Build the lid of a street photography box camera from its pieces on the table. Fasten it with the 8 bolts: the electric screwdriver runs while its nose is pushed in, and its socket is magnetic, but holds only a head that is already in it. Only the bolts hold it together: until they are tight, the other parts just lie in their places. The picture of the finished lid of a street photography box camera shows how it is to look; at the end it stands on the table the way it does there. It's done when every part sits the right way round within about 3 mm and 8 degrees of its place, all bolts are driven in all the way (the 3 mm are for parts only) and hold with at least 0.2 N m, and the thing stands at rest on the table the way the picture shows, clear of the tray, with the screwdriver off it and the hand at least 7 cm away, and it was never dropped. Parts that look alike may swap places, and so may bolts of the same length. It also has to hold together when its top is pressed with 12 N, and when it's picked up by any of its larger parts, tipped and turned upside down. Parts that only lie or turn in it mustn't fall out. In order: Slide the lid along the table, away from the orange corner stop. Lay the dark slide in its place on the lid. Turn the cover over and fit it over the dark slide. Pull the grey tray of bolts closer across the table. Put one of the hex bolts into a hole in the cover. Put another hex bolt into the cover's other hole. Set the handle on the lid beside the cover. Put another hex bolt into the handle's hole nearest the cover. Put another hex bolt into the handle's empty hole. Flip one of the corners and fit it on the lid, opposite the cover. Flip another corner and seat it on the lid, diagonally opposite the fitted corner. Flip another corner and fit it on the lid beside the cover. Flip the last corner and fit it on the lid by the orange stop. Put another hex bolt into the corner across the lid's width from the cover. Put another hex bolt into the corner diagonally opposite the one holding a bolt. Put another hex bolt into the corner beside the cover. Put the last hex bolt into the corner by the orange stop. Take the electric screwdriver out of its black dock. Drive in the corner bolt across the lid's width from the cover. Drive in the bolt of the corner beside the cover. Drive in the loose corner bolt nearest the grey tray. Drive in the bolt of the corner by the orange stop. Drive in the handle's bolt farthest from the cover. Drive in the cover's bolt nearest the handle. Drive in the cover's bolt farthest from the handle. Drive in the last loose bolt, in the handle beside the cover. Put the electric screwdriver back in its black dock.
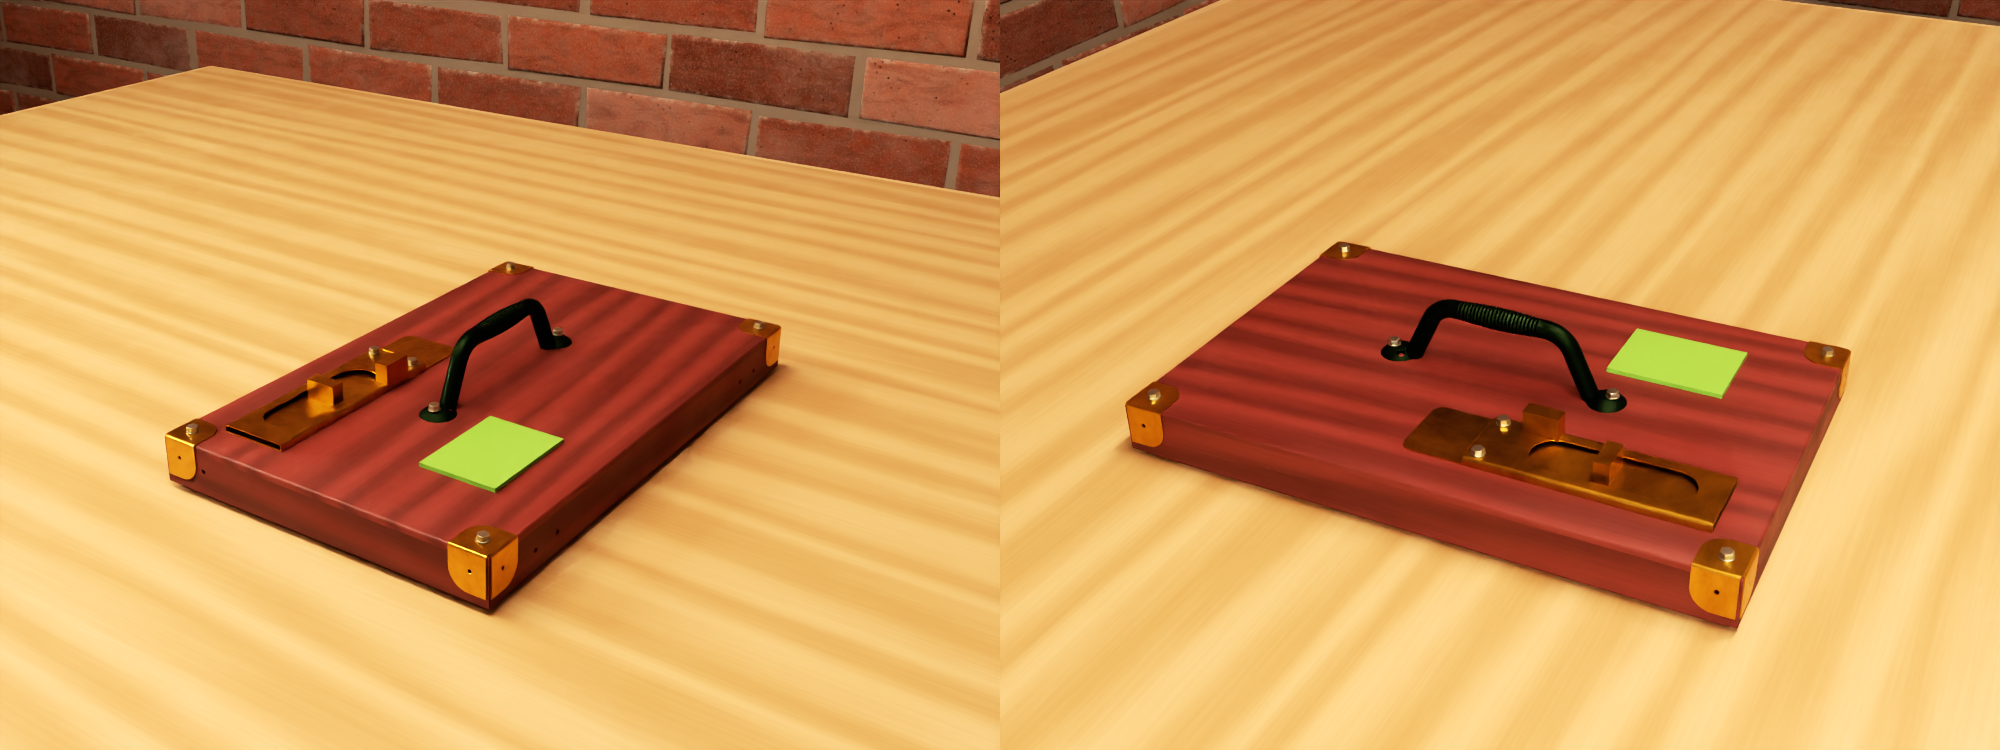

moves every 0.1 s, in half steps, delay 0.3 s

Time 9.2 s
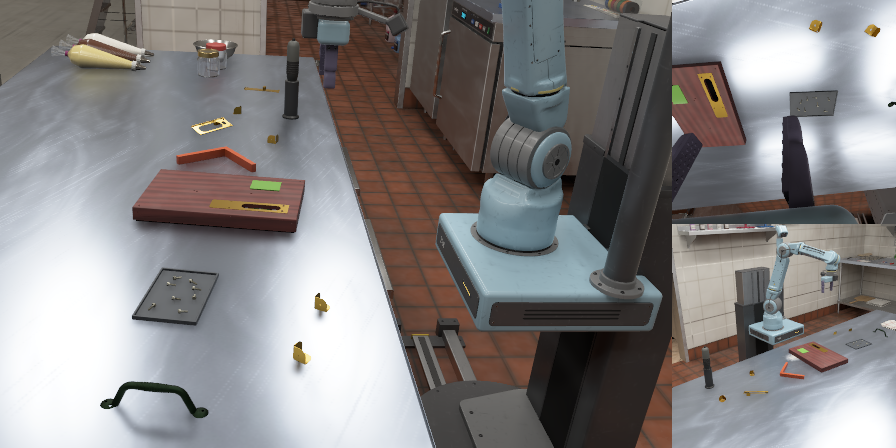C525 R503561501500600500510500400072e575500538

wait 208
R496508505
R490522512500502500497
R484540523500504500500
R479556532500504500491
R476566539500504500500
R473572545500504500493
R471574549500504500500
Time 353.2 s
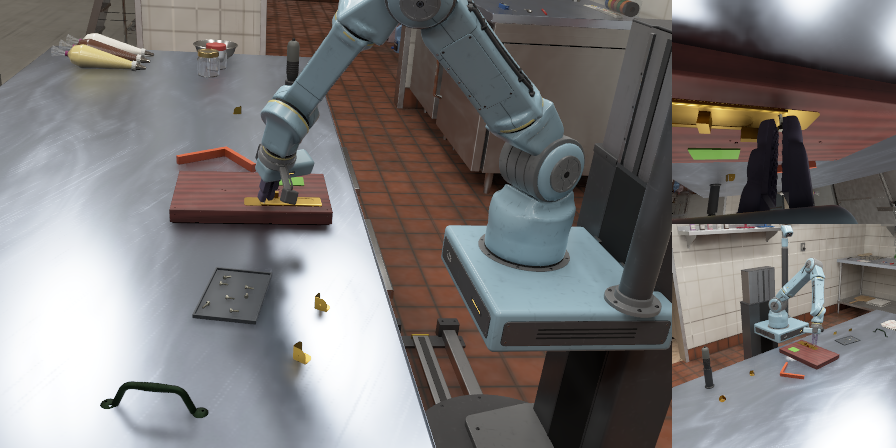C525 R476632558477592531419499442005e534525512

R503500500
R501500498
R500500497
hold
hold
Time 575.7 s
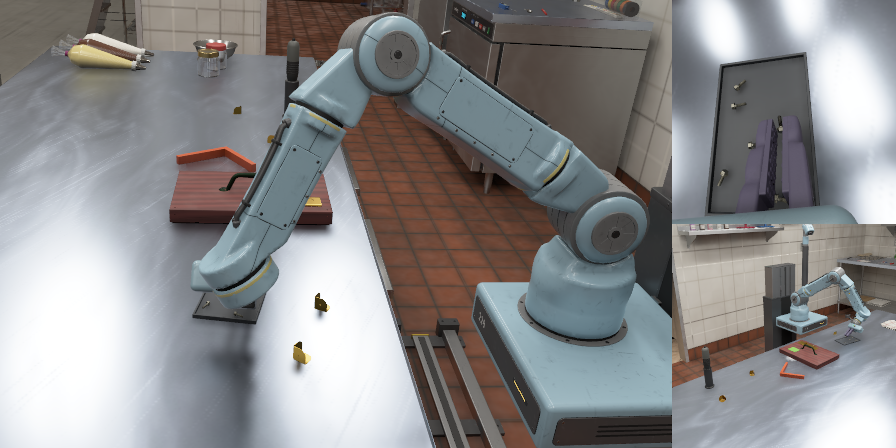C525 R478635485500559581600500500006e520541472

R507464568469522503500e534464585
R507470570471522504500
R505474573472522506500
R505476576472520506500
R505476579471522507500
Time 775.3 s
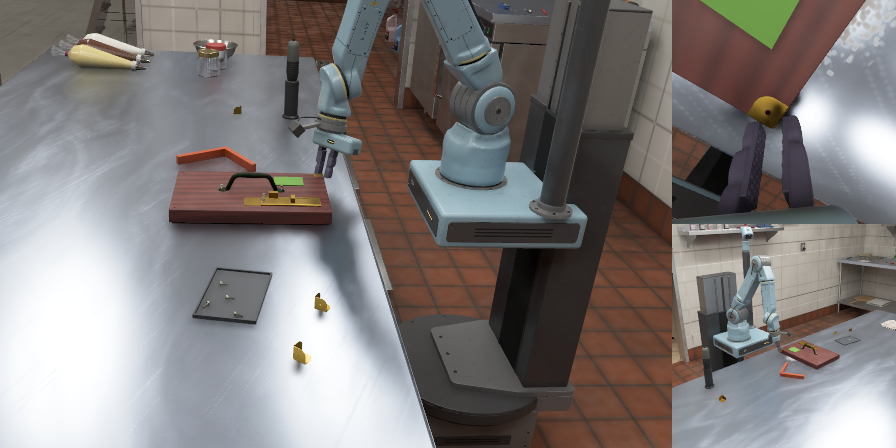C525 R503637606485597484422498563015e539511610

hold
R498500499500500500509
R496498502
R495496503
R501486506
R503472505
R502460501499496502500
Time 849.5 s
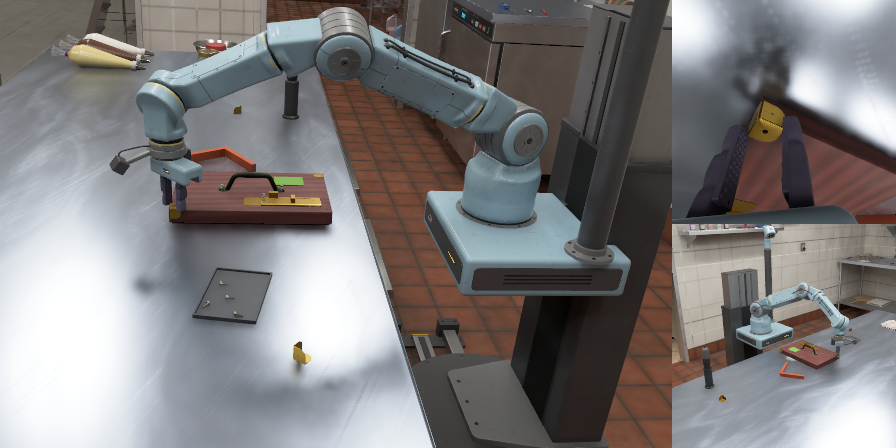C525 R432636552501600500424501565030e508556550

R499500502
R499500502500500500496
R495498496502498501500
R490496487502496501500
R490496481
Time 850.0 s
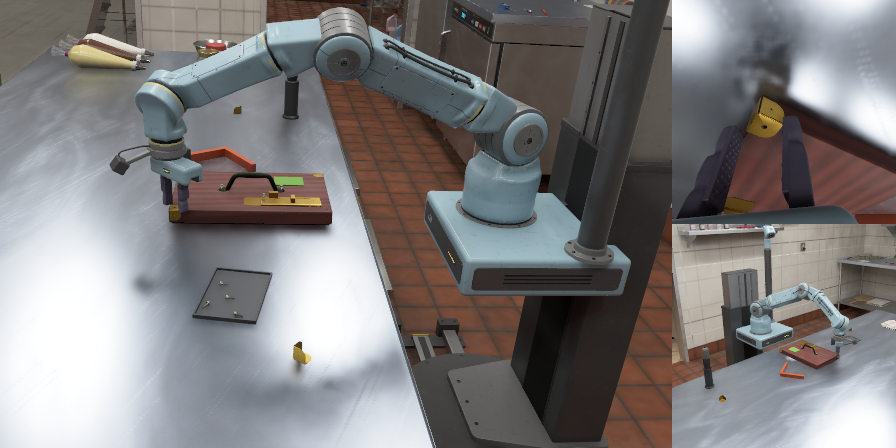C525 R432636552501600500424501565035e508556550

R491496480500496500484
R495500481
R497506485
R499510492
R501510498
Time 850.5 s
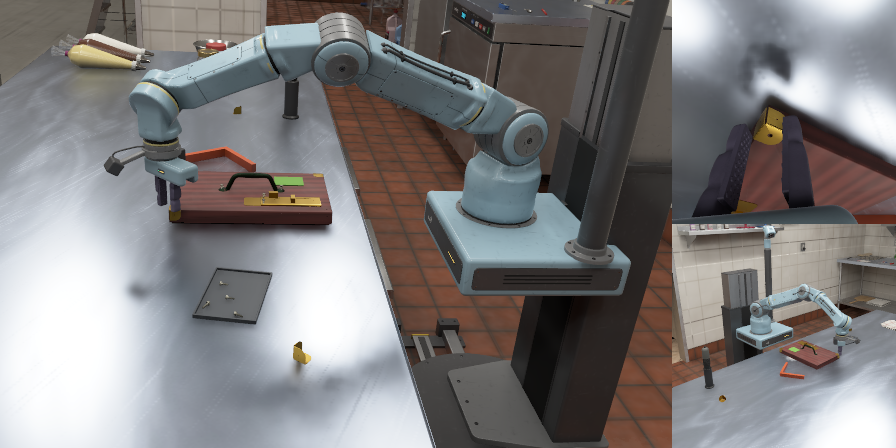C525 R430635549501600501422500563019e507558549

R503506503
R505502504
R506500505
R505500507
R503500505
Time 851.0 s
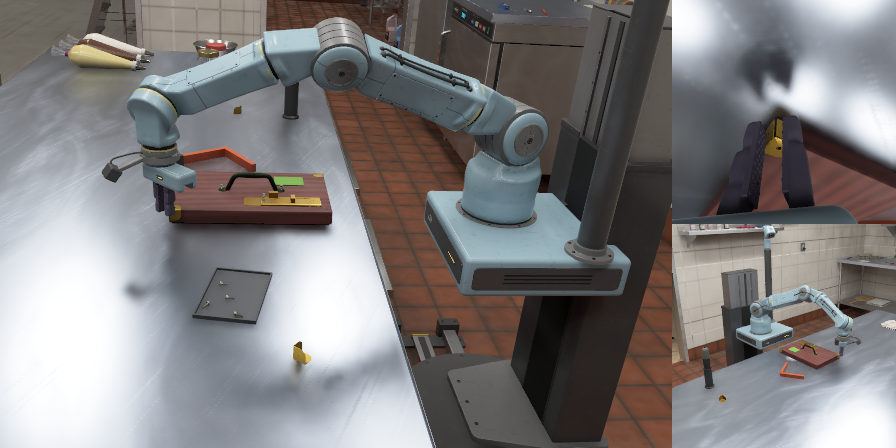C525 R430637547501600501422500563015e507559548

R503500505
hold
hold
hold
hold
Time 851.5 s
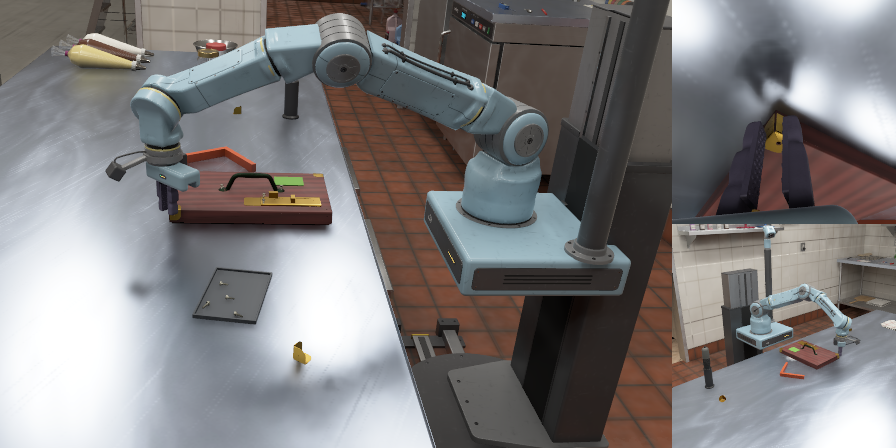C525 R431637548501600500422500563015e507558548

hold
hold
hold
hold
hold
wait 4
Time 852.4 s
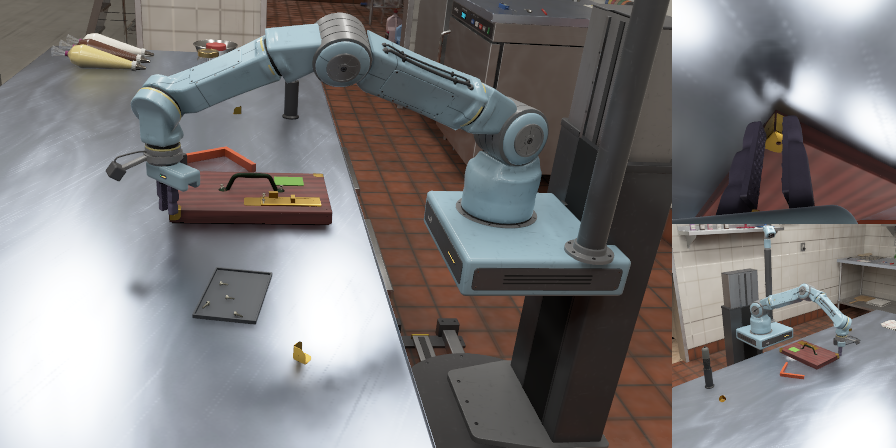C525 R431637548500600500422500563015e507558548

hold
hold
hold
hold
hold
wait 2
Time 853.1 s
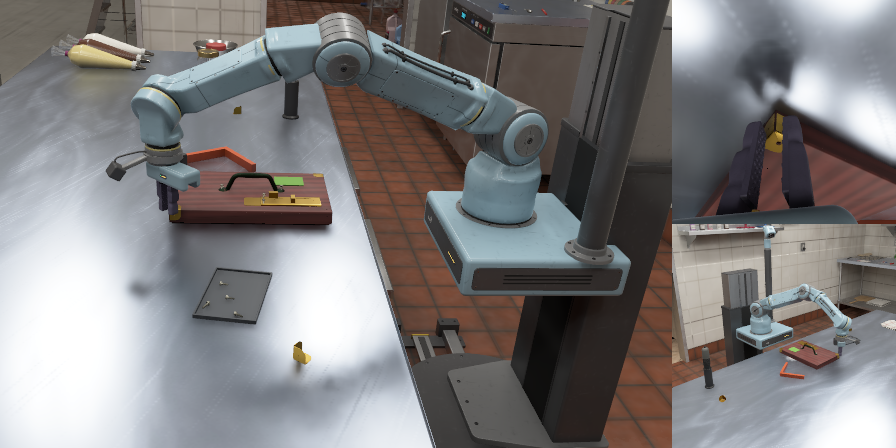C525 R431637548500600500422500563015e507558548

hold
hold
hold
hold
hold
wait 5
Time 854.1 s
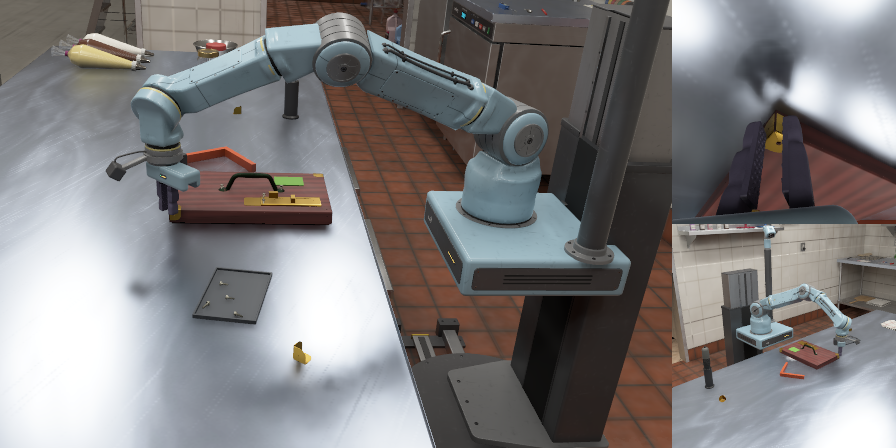C525 R431637548500600500422500563015e507557548

hold
hold
hold
hold
hold
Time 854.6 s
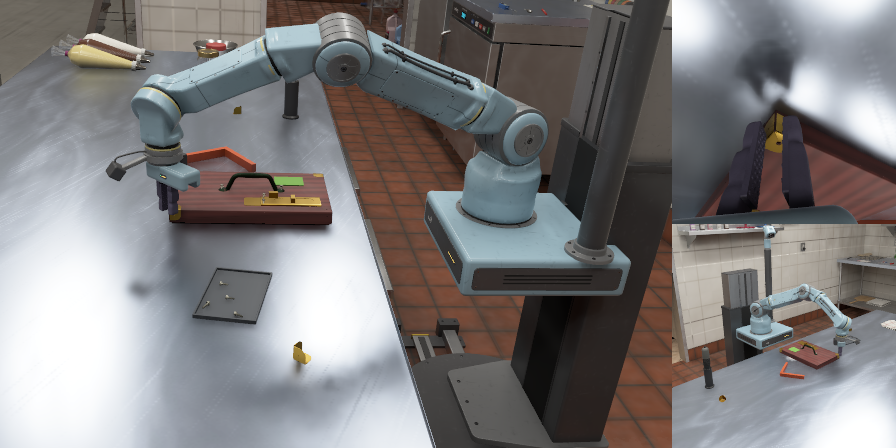C525 R431637548500600500422500563015e507557548

hold
hold
hold
hold
hold
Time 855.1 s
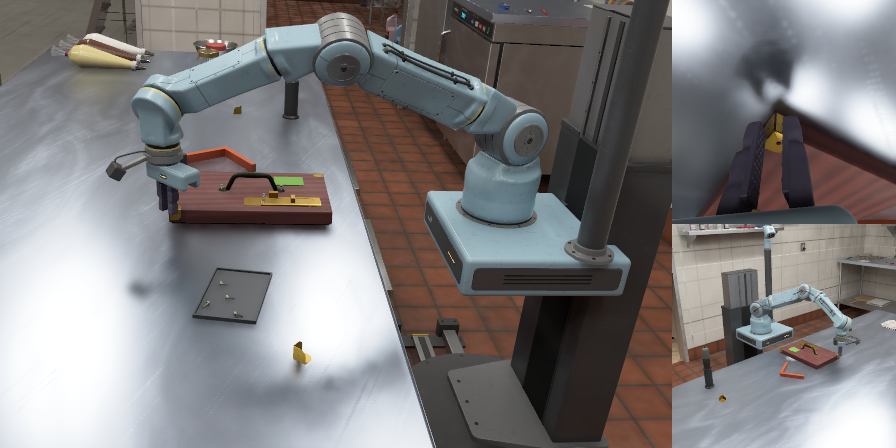C525 R431637548500600500422500563015e507557548

hold
hold
hold
hold
hold
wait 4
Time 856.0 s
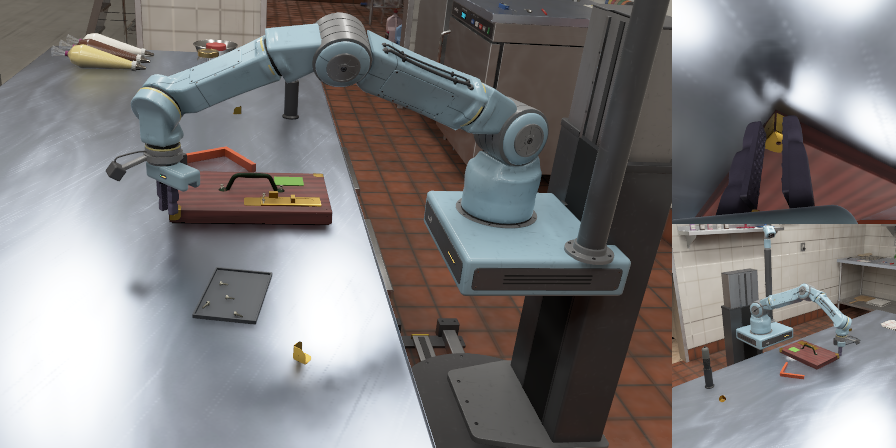C525 R431637548500600500422500563015e507557548

hold
hold
hold
hold
hold
hold
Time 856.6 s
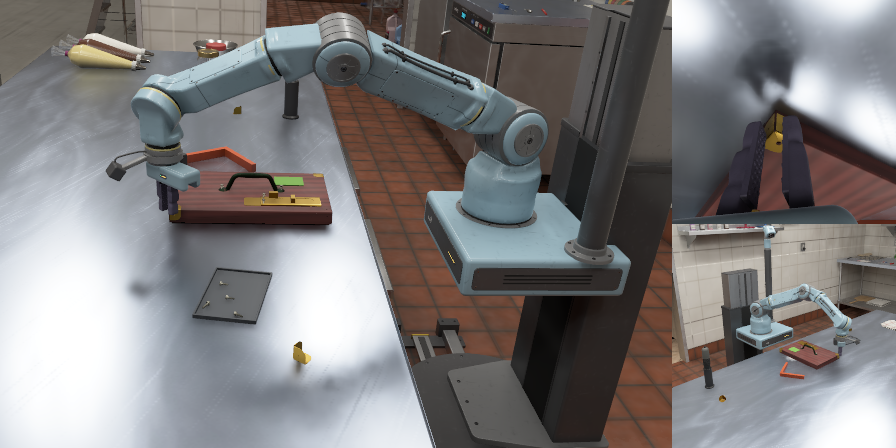C525 R431637548500600500422500563015e507557548

hold
hold
hold
hold
hold
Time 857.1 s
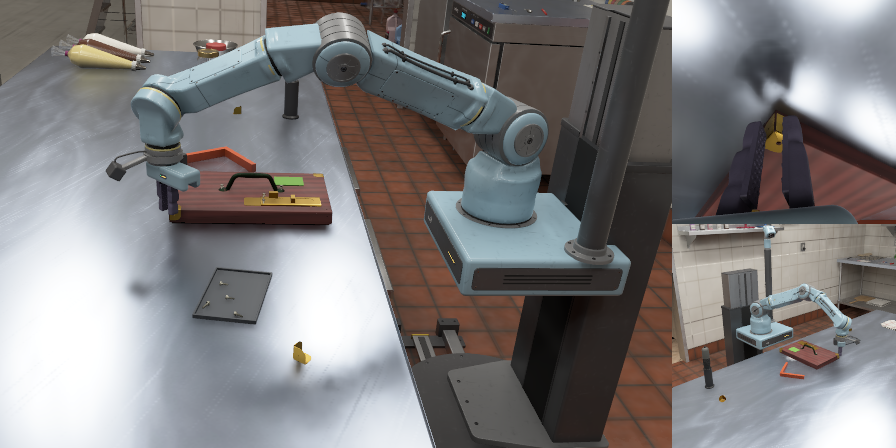C525 R431637548500600500422500563015e507557548

hold
hold
hold
hold
hold
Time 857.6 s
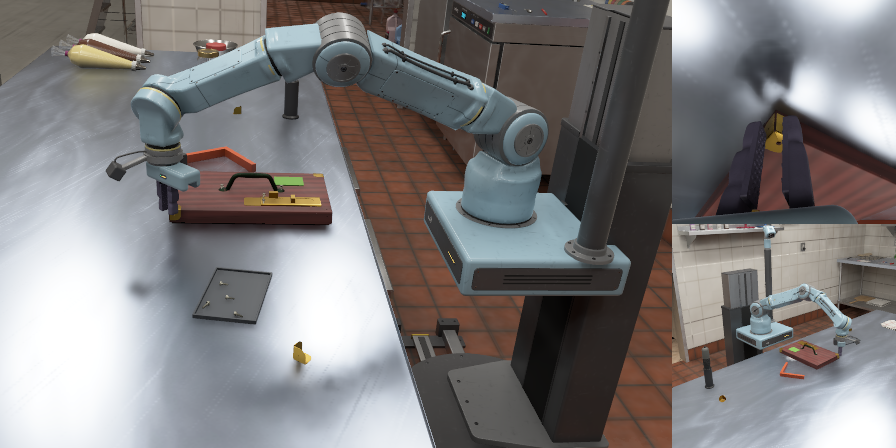C525 R431637548500600500422500563015e507557548

hold
hold
hold
hold
hold
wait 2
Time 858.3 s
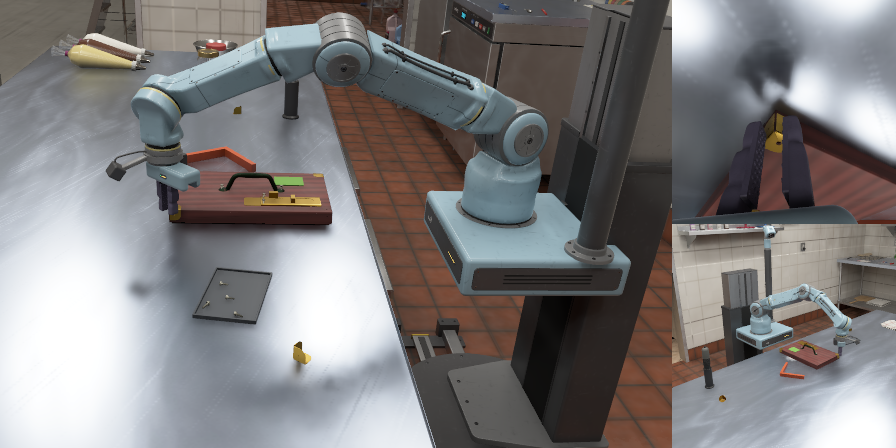C525 R431637548500600500422500563015e507557548

hold
hold
hold
hold
hold
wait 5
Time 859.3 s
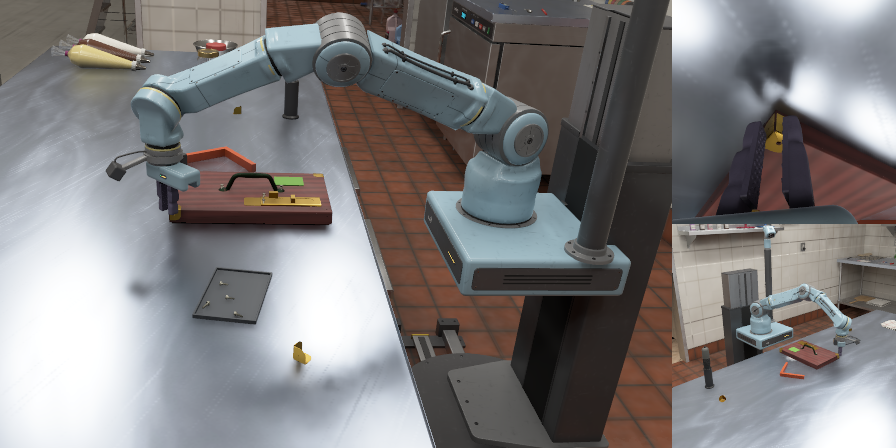C525 R431637548500600500422500563015e507557548

hold
hold
hold
hold
hold
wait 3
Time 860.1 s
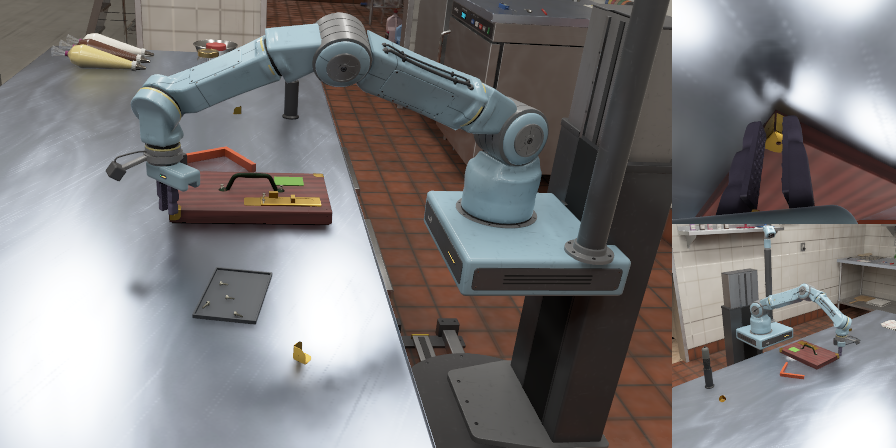C525 R431637548500600500422500563015e507557548

hold
hold
hold
hold
hold
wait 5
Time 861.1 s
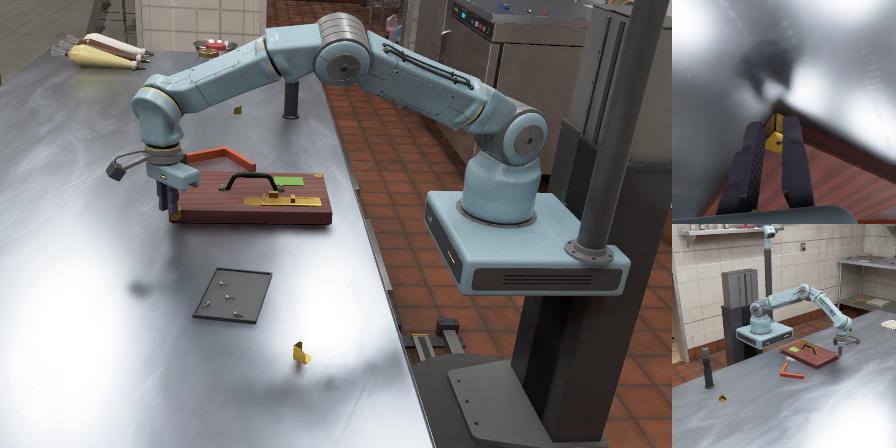C525 R431637548500600500422500563015e507557548

hold
hold
hold
hold
hold
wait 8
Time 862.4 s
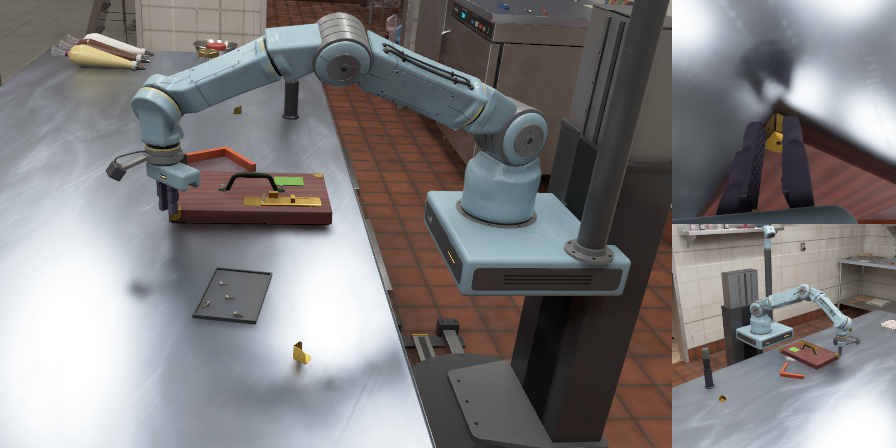C525 R431637548500600500422500563015e507557548

hold
hold
hold
hold
hold
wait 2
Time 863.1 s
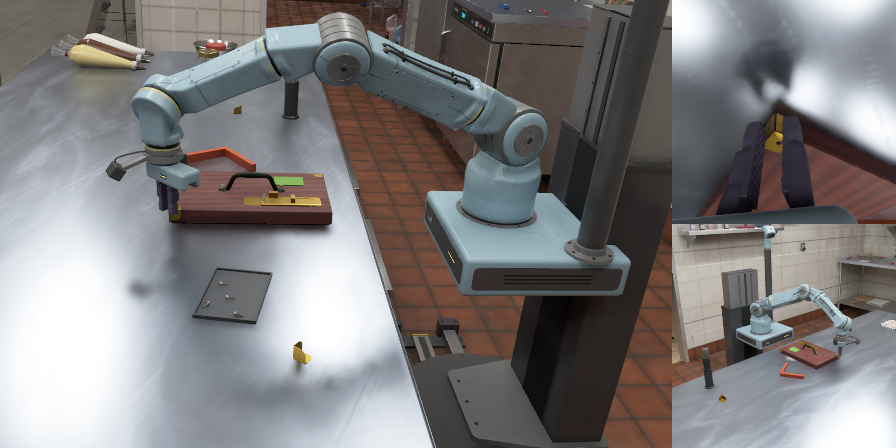C525 R431637548500600500422500563015e507557548

hold
hold
hold
hold
hold
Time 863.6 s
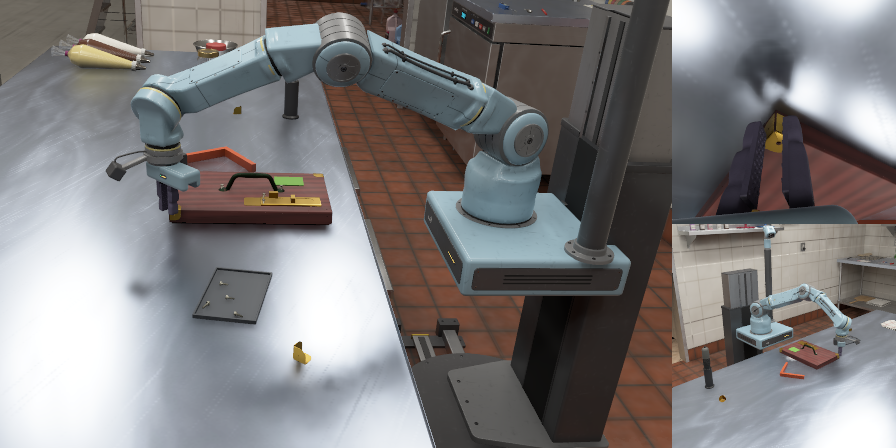C525 R431637548500600500422500563015e507557548

hold
hold
hold
hold
hold
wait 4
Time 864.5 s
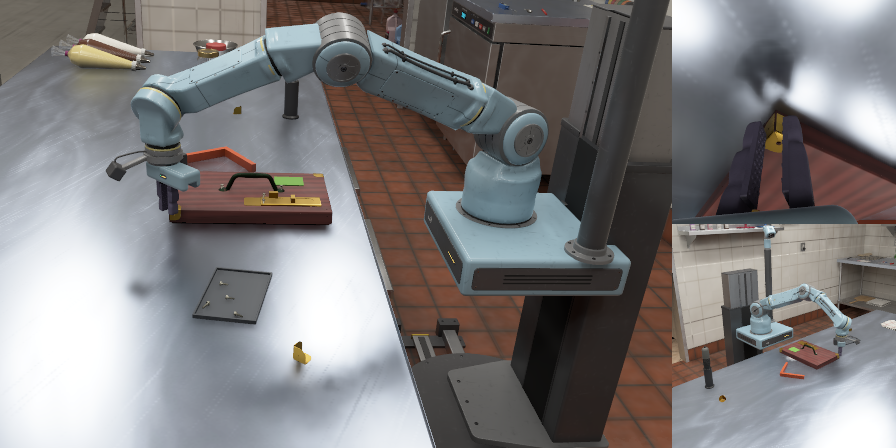C525 R431637548500600500422500563015e507557548

hold
hold
hold
hold
hold
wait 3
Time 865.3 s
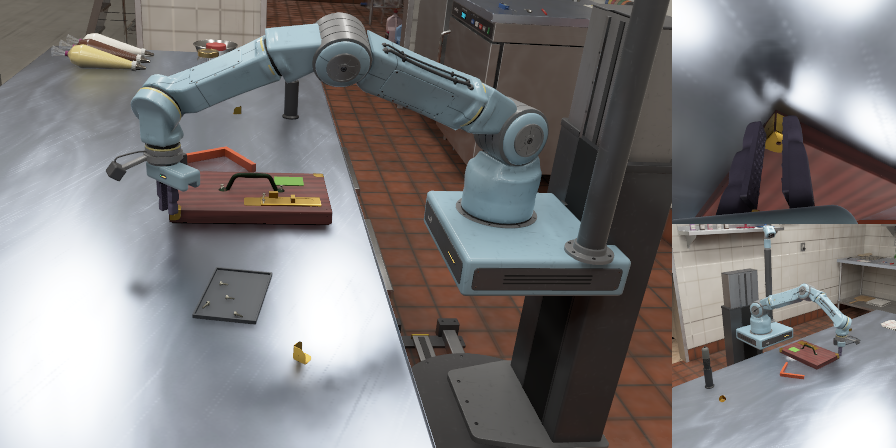C525 R431637548500600500422500563015e507557548

hold
hold
hold
hold
hold
hold
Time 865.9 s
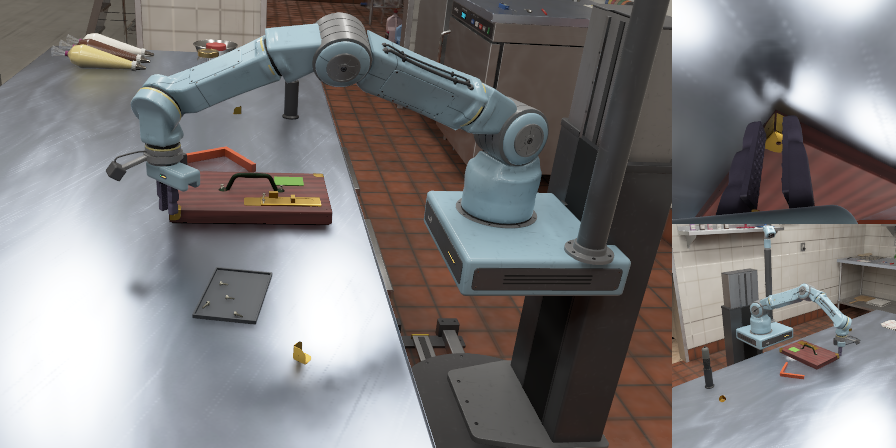C525 R431637548500600500422500563015e507557548

hold
hold
hold
hold
hold
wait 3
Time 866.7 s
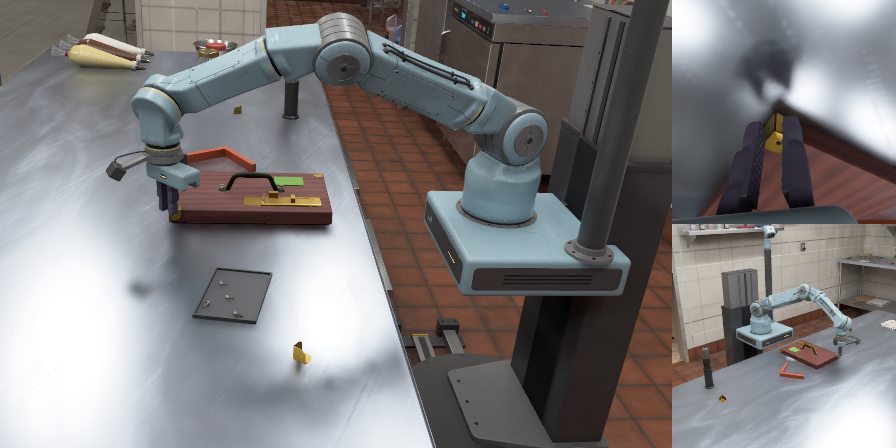C525 R431637548500600500422500563015e507557548

R500500503502500501510
R499500504
R497498503
R494490501
R494480495
R499482492497496500500
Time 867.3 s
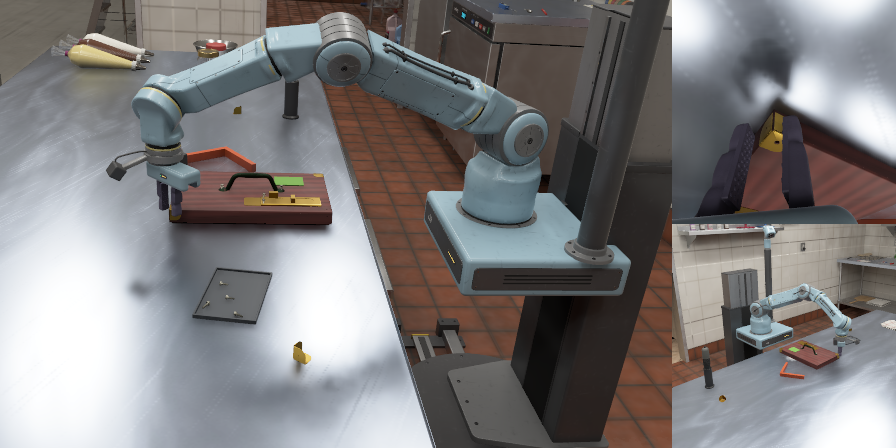C525 R431637549500600501422499563025e508557548

R506488487496490502500
R520492472495482503500
R535490451493476505504
R547486433492472504500
R555484423492470504500
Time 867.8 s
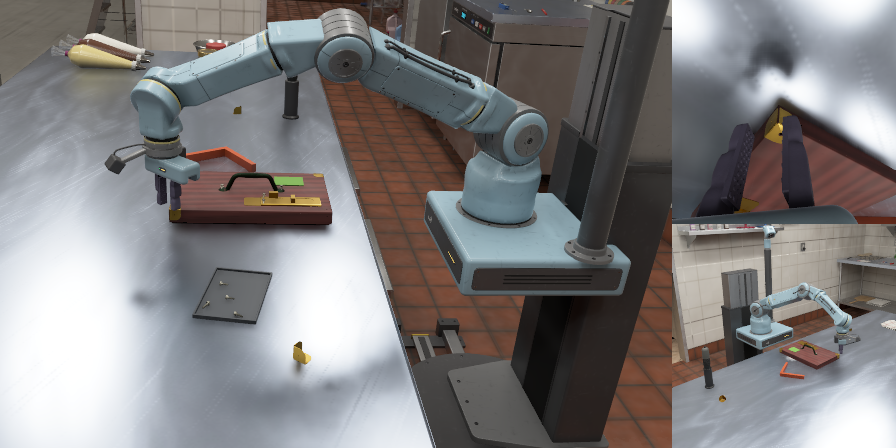C525 R431633546499600499419500559025e508556548

R558486416492470504500
R559488414490470502500
R557486417490470502500
R557482417490472502505
R557482417490472502500
